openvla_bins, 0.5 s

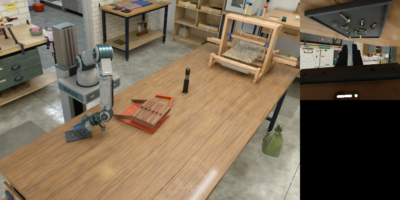R -451 169 1619, -89 38 27, 6 66 -74, 10. Base. Camera 1863, 4 -83 -55

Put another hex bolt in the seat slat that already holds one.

125 132 131 128 128 130 23 128 128 128
